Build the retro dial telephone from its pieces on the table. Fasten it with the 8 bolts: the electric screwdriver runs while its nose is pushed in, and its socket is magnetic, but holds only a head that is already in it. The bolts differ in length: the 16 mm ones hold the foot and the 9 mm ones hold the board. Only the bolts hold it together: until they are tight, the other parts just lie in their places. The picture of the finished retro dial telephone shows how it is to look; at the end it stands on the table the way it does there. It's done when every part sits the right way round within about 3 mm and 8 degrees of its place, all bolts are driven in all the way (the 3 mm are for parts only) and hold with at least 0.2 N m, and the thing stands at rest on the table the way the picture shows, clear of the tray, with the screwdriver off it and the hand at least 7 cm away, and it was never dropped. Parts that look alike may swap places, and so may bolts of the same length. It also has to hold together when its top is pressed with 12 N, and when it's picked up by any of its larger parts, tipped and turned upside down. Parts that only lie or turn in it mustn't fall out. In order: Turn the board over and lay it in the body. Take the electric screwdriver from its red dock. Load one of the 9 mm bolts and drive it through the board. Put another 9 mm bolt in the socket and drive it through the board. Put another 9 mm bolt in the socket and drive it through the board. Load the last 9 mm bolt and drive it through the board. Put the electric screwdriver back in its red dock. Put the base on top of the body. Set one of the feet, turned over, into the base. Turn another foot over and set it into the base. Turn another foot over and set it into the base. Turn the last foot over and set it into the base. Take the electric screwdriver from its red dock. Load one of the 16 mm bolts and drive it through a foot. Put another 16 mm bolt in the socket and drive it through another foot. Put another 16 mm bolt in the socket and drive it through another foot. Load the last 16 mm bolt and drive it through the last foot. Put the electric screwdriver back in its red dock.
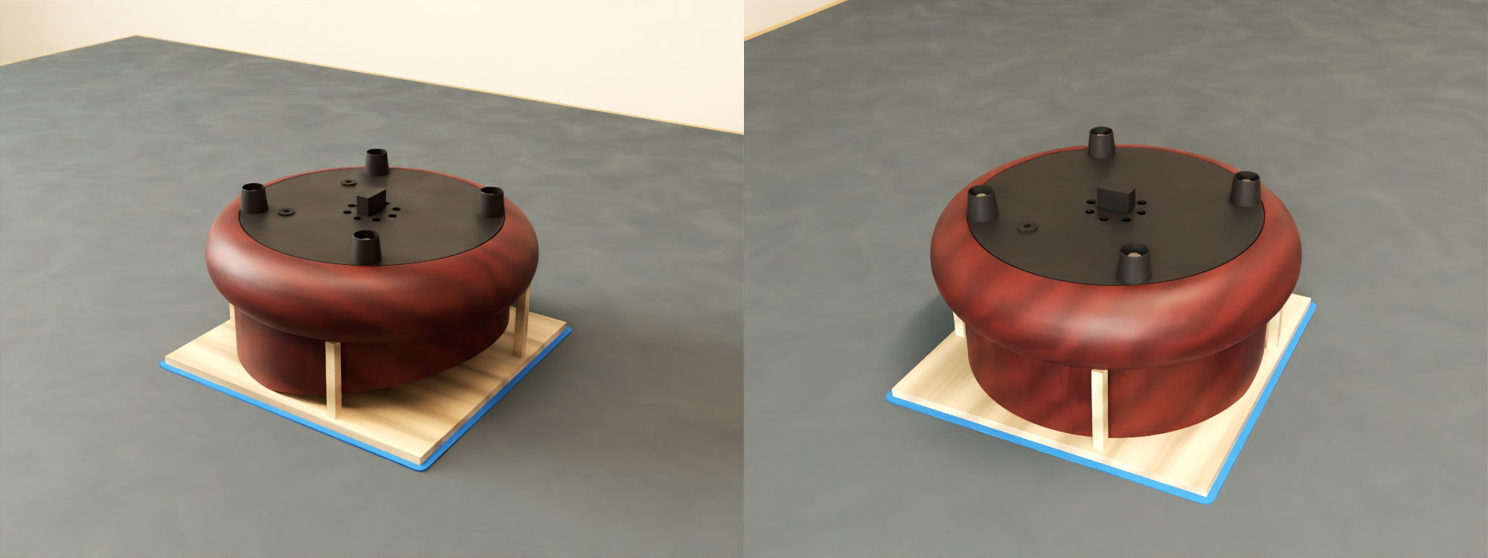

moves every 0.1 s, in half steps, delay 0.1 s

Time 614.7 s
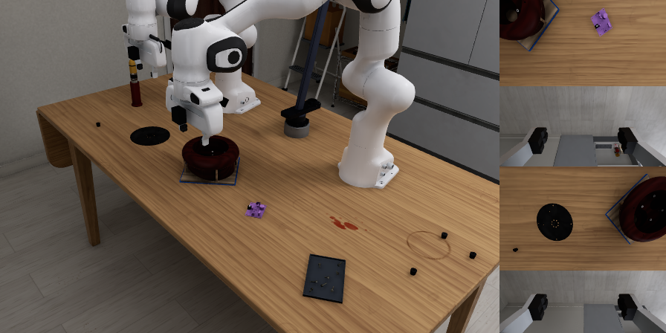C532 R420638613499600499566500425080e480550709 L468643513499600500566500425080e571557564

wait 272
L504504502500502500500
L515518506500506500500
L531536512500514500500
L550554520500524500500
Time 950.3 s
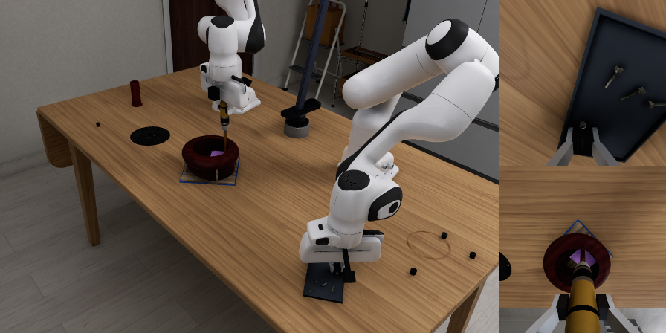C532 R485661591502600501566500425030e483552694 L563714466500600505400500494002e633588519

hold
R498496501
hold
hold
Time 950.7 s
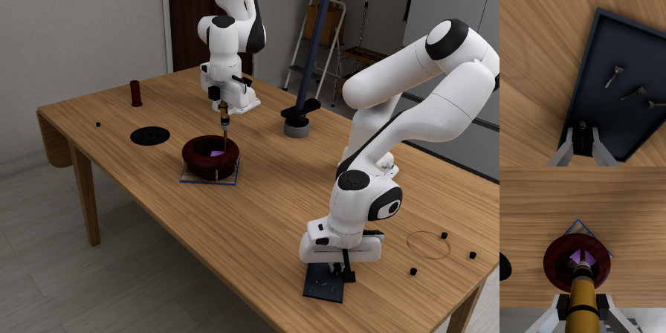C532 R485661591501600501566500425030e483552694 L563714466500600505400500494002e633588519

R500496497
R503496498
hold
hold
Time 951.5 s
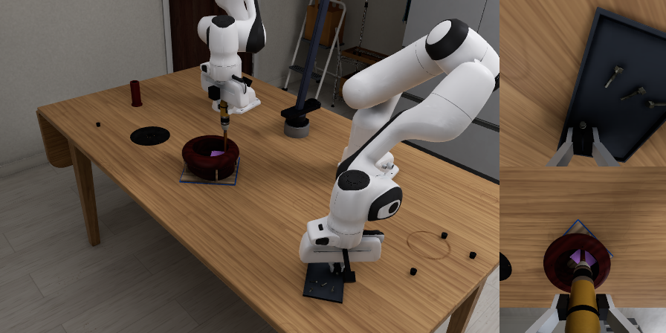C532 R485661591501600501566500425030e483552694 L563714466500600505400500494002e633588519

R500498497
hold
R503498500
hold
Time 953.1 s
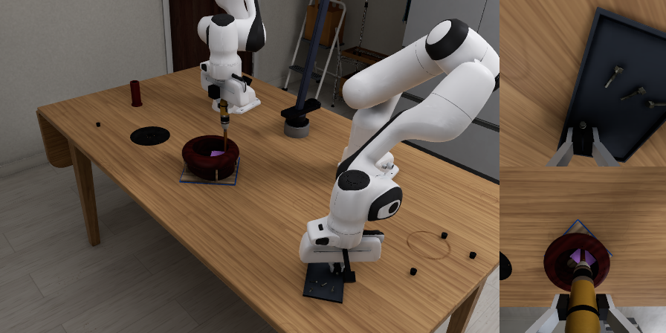C532 R485660591502600501566499425030e483552695 L563714466500600505400500494002e633588519

R500498497
R503498498
hold
R503496500
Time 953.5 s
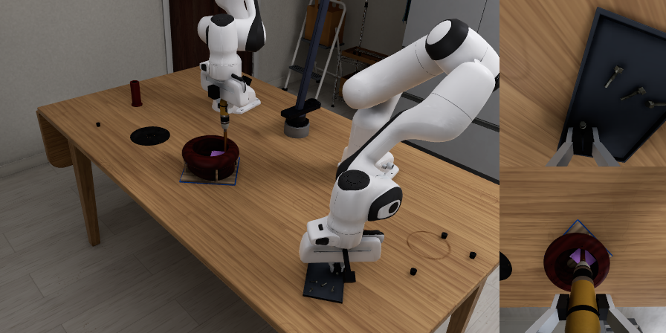C532 R485660591502600501566500425030e483552694 L563714466500600505400500494002e633588519

R501496502
R500498503
R498498501
hold
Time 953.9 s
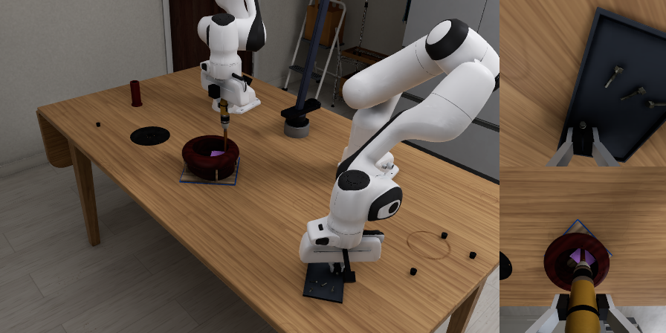C532 R485660591501600501566499425030e483552695 L563714466500600505400500494002e633588519

R500498497
hold
R502498499
hold
R501498502
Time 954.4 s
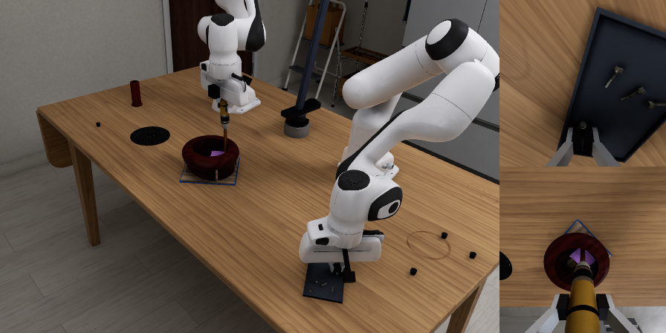C532 R485660591502600501566500425030e483552695 L563714466500600505400500494002e633588519

R500498503
hold
hold
R499498498
R502496499
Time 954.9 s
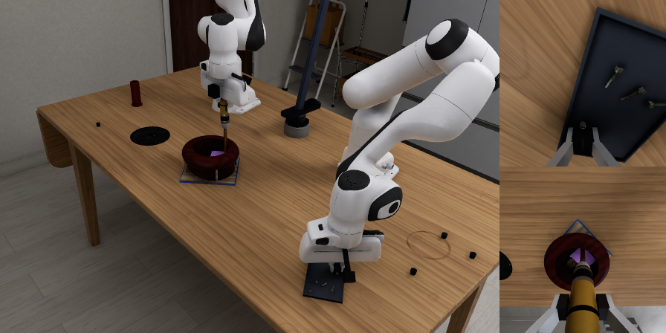C532 R485660591502600501566499425030e483552695 L563714466500600505400500494002e633588519

hold
hold
R500496500
R500494500
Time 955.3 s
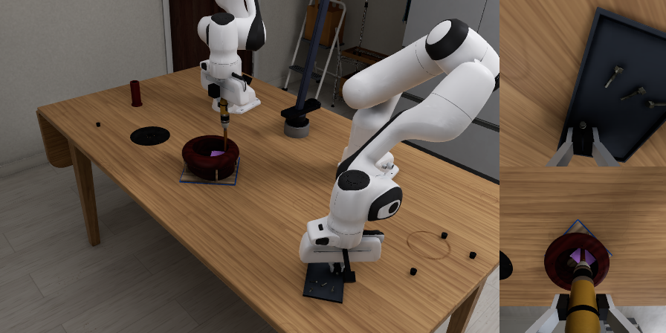C532 R485659591502600501566500425030e483552695 L563714466500600505400500494002e633588519

hold
R500496500
R501496502
hold
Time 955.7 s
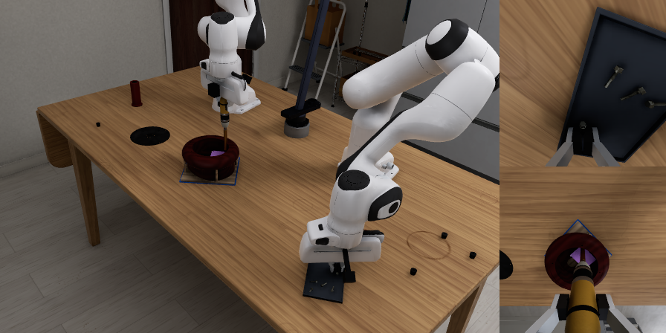C532 R485659591502600501566500425030e483552695 L563714466500600505400500494002e633588519

hold
R500498500
hold
hold
hold
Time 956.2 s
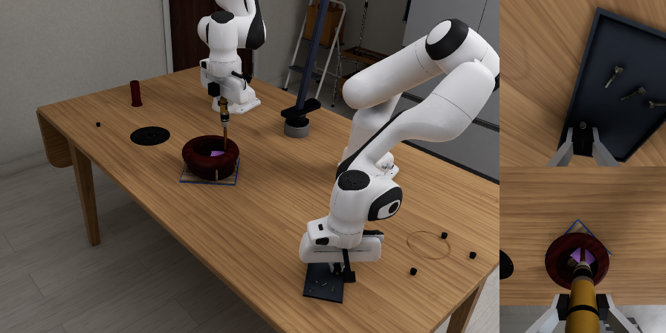C532 R485658591502600501566499425030e483552696 L563714466500600505400500494002e633588519

R498498497
R492496493
R480494487
R470494480
R462496473498500501500
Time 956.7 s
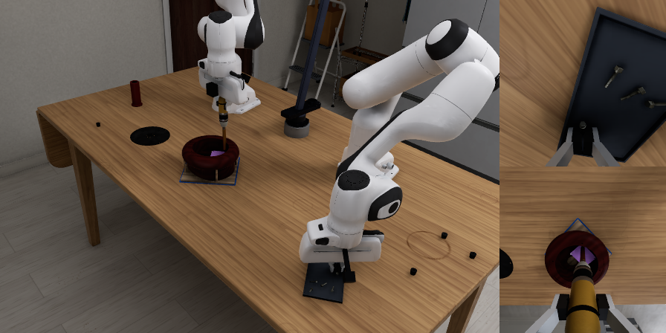C532 R483658590502600501566499425030e483552695 L563714466500600505400500494002e633588519

R460496470
R458494471500500503500
R458494471500500503500
R461494472497500502500
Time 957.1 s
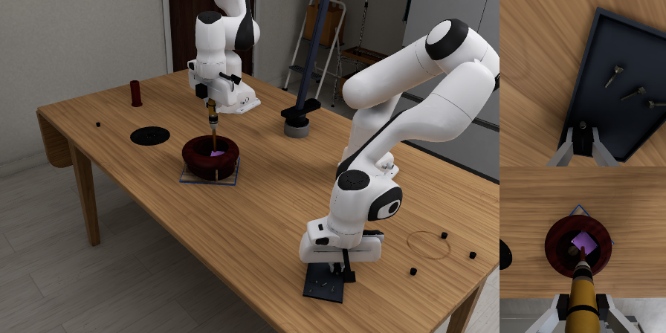C532 R475657584501600501566500425030e480553690 L563714466500600505400500494002e633588519

R466496475
R474496482
R486496491
R496498498
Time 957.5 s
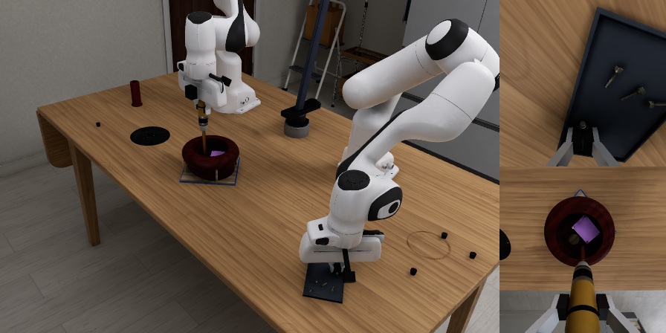C532 R468656579500600500566500425030e478555687 L563714466500600505400500494002e633588519

hold
hold
hold
hold
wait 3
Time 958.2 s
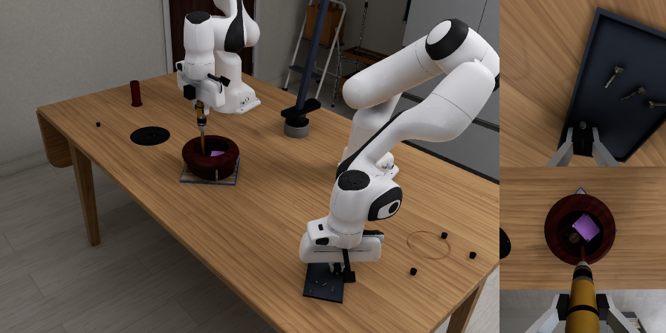C532 R467656579500600500566500425030e478555686 L563714466500600505400500494002e633588519

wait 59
L500498500
hold
hold
hold
hold
hold
hold
hold
hold
hold
hold
hold
R500494500 L500500500500500500514
R500480500 L500500500500500500508
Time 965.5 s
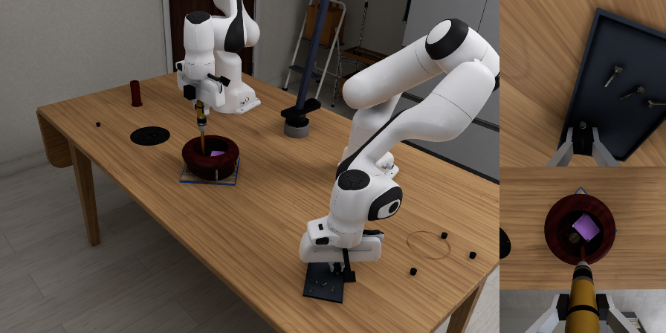C532 R467656579500600500566500425030e478555686 L563713466500600505400500494002e633588519

R500466500
R500458500
R495458504 L498496501
R485458516 L497482502
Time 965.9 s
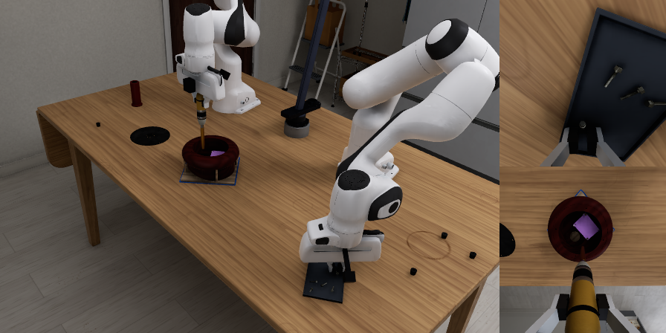C532 R467649579500600499566499425030e478554689 L563713466500600505400500494009e633588519

R468462534 L493466508500502500500
R452466553 L477460522500506500500
R440476567 L457460542500510500500
R432486573 L440460560500518500500e482470516
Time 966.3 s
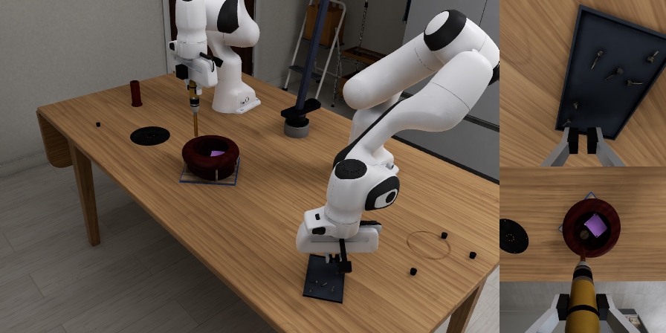C532 R460642587500600499566499425030e480552697 L559707470500600505400500497009e633584522

R432494576 L436460571500524500500
R430500577501500502500e518494547 L436464575500528500500
R430504577 L436468578500530500500
R433510578 L437472580500528500500
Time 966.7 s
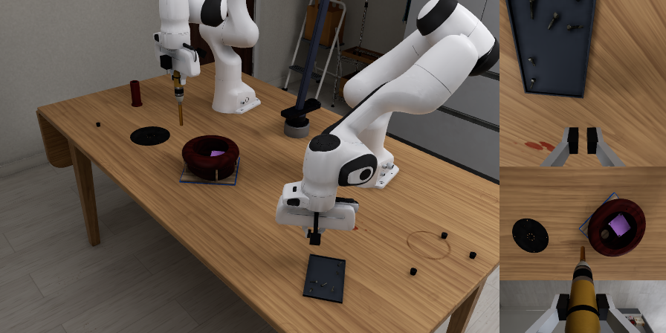C532 R445641603500600499566499425030e483550708 L546699484501600504401500515009e628577525

R435514576 L437472582500528500500e479484508
R435514576 L439474583500528500500
R432512576 L439476583503528500500
R432512576 L438478584503528500500
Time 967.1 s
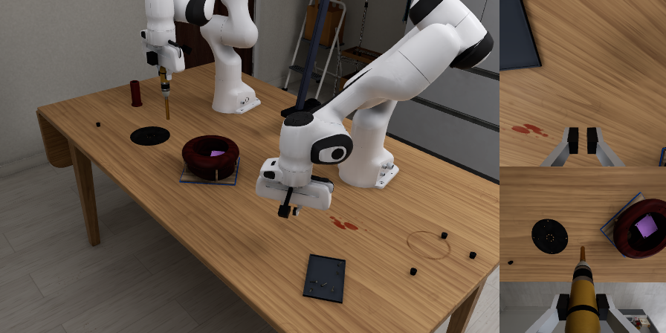C532 R431644620500600500567500425030e485549716 L533693502502600503406501535009e623573527

R436514571 L439478586500528500500
R449510558 L439480588500528500500
R463504540 L440482587500528500500
R481500522 L440484587501528502500
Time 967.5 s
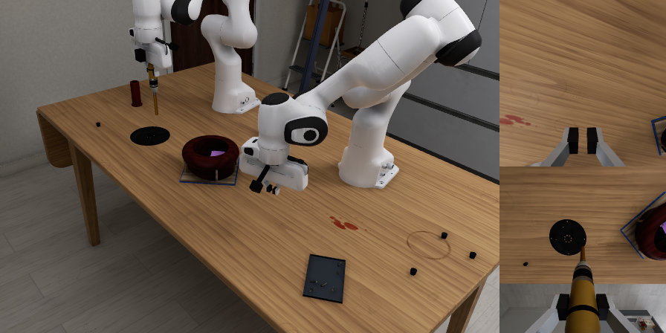C532 R419647634500600500566500425030e486550721 L520689520503600503415501553009e616570528

L443484588500528500500
L443484588502528499500
L441484589502528499500
L441488589503526500500
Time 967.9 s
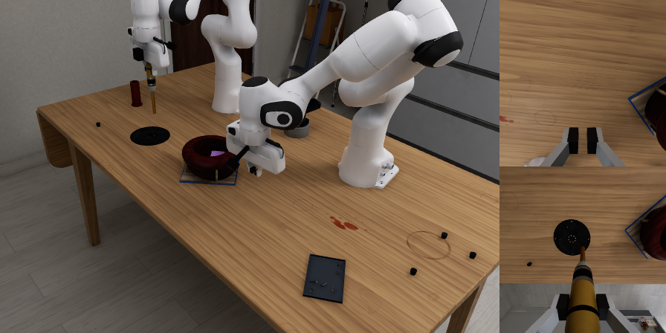C532 R418647635499600500566500425030e486550721 L508685539504600503428501569009e606570526

L443490590501528502500
L445494591500528500500e434512492
L447496592500528500500
L447498592501526502500
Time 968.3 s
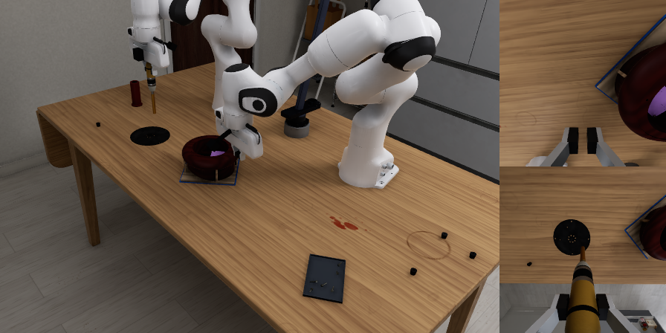C532 R418647635499600500566500425030e486550721 L497684558505600502444501583009e593572525

L449498593501526502500
L452502593502520499500
L455506594500514500500
L462512583
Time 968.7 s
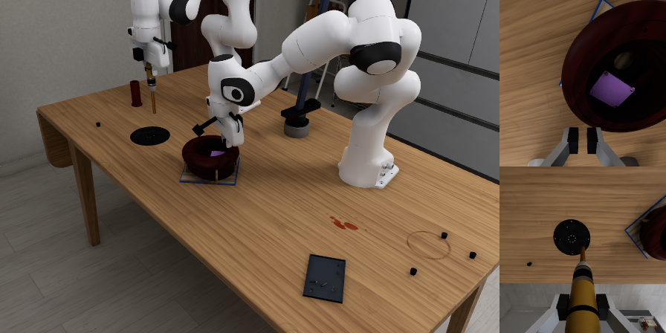C532 R418647635499600500566500425030e486550721 L486684577506600502458501591009e577575526

L472518569
L483524540501500502500
L493526518
L498516501
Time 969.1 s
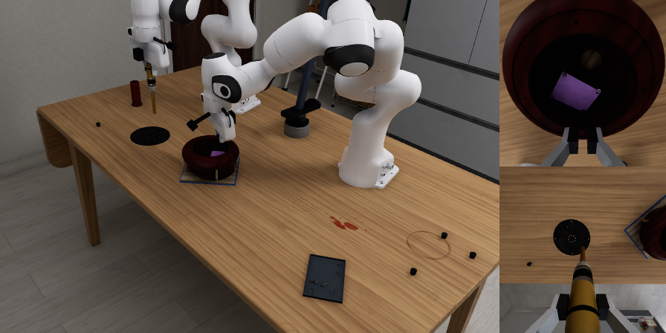C532 R418647635499600500566500425030e486550721 L481688590506600501460501592009e564578531

hold
hold
hold
hold
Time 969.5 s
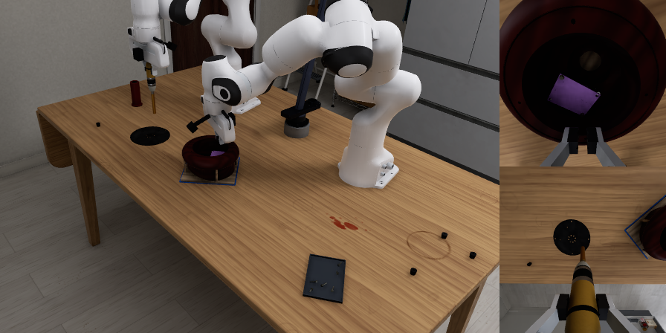C532 R418647635499600500566500425030e486550721 L481689590505600502460500592009e563579531

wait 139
L500502500
L504506502
L507514502500498500500
L508518501
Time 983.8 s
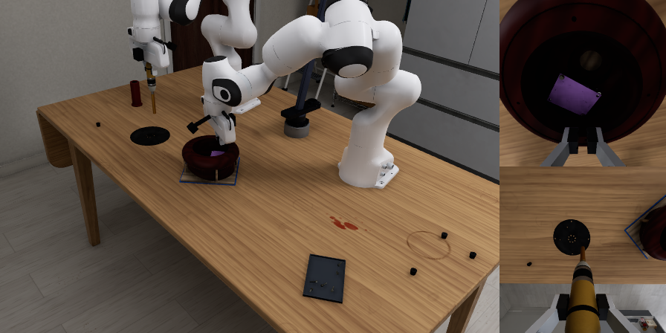C532 R418647635499600500566500425030e486550721 L482690590505600502459500591009e563579531

L506520501
L503520500
L500522500
L500520500
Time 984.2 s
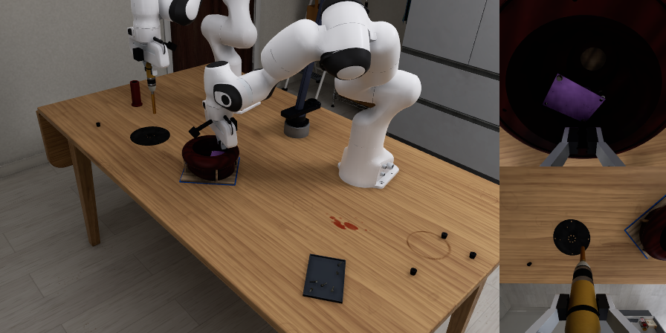C532 R418647635499600500566500425030e486550721 L483695590505600502459500591009e561580531

L500520500
L500516500
L498514501
L500510500
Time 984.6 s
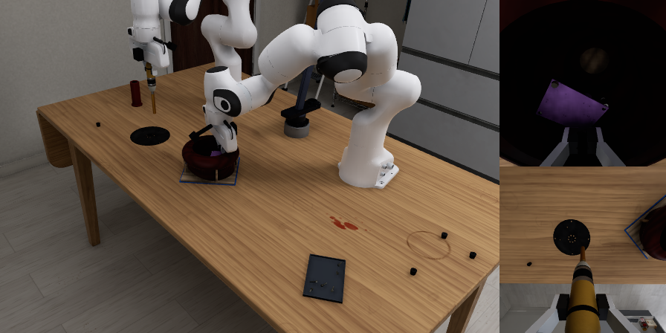C532 R418647635499600500566500425030e486550721 L483698590505600502459500591009e559582530

L500508500
hold
L500502500
hold
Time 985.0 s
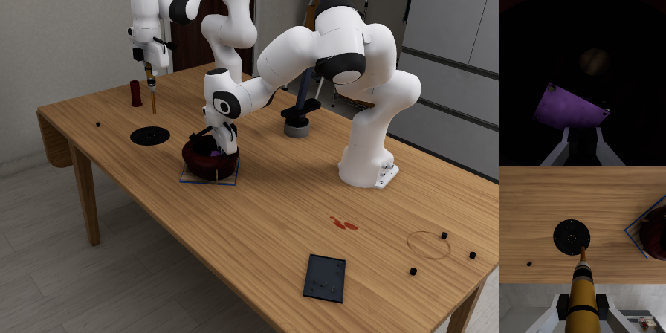C532 R418647635499600500566500425030e486550721 L483700590505600502459500591009e558583530

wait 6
L500502500
hold
hold
hold
L500502500
hold
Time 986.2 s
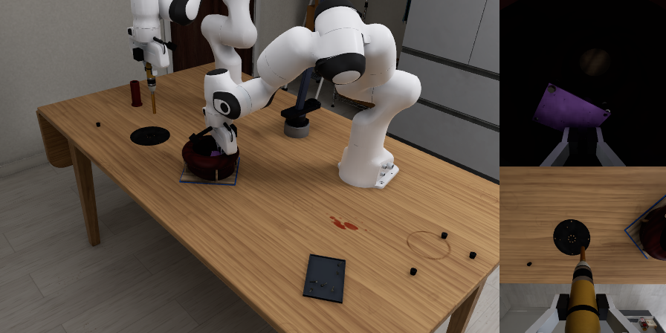C532 R418647635499600500566500425030e486550721 L483700590505600502459500591009e558583530

hold
L500500500
hold
hold
